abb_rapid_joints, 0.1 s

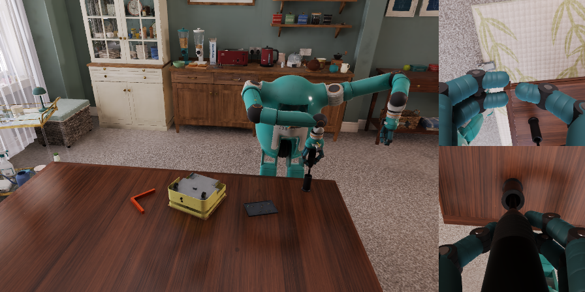R joints 94 20 -74 90 -90 89 -9, 377 81 170, -6 -1 -100, 12 -99 0, 22, tips 0 -20 145, 12 21 147, -12 16 147. L joints 72 111 -62 118 -72 83 16, 331 439 271, 0 0 -100, 98 -18 0, 6, tips 0 12 129, 12 -11 131, -12 -11 131. Torso joints 481. Base. Camera 1708 -275 922, -89 -8 -46, -9 100 1
T_ROB_R: MoveAbsJ [94.4,19.9,-74.0,89.5,-90.2,89.3,-8.6], vmax, fine, tool0;
T_ROB_R: g_MoveTo 21.6;
T_ROB_R: Set_thumb [0.0,-19.9,145.0];
T_ROB_R: Set_index [11.5,21.2,146.8];
T_ROB_R: Set_middle [-11.5,16.3,146.5];
T_ROB_L: MoveAbsJ [71.7,111.3,-61.6,117.8,-72.1,83.4,15.7], vmax, fine, tool0;
T_ROB_L: g_MoveTo 5.5;
T_ROB_L: Set_thumb [0.0,12.0,129.4];
T_ROB_L: Set_index [11.5,-10.6,130.9];
T_ROB_L: Set_middle [-11.5,-10.7,130.7];
Set_torso [480.7];
Set_base [0.0,0.0,0.0];

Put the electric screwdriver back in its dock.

T_ROB_R: MoveAbsJ [92.2,19.0,-75.9,88.9,-92.5,87.2,-9.0], vmax, fine, tool0;
T_ROB_R: g_MoveTo 6.7;
T_ROB_R: Set_thumb [0.0,10.1,129.8];
T_ROB_R: Set_index [11.5,-7.8,132.8];
T_ROB_R: Set_middle [-11.5,-1.6,139.3];
T_ROB_L: g_MoveTo 5.6;
T_ROB_L: Set_thumb [0.0,11.4,130.0];
T_ROB_L: Set_index [11.5,-10.7,130.8];
T_ROB_L: Set_middle [-11.5,-10.8,130.6];
Set_base [0.0,-0.2,0.0];
